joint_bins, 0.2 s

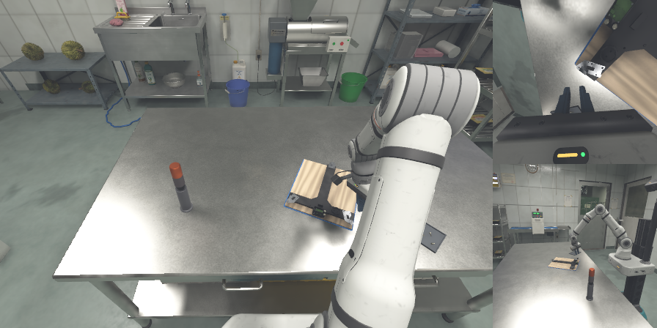R joints 21 37 107 -24 50 -108, 478 -236 78, -30 -22 -93, 92 21 -34, 17. Torso joints 455. Base. Head 0 43. Camera 6 151 731, 73 1 -69, 1 -100 0

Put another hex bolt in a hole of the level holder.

124 129 134 91 128 159 40 128 128 128 128 128 128
